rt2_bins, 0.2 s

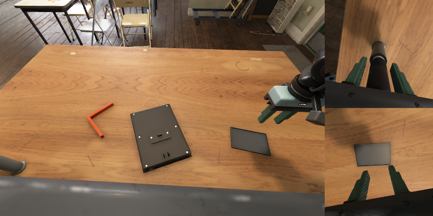R 426 -322 182, 0 0 -100, 1 100 0, 40. L 280 546 127, 0 1 -100, 100 7 0, 50. Base. Head 3 54. Camera 184 4 550, 59 3 -81, 5 -100 0

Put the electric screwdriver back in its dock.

0 128 128 128 128 128 128 162 128 128 128 128 128 128 140 128 128 128 128 128
